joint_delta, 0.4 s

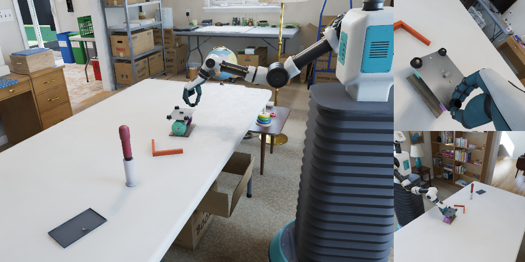R joints 49 5 58 15 -70 -18, 679 -249 127, 0 0 -100, 97 26 0, 14, tips 15 33 124, 24 61 125, 6 63 126, -10 43 56, -22 42 51. Torso joints 357. Base. Camera 404 1225 682, 16 -89 -43, -99 -16 -4

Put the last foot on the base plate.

R493499486501521497486t500506498i499499499m500494498r500500500l501499501 B500500500
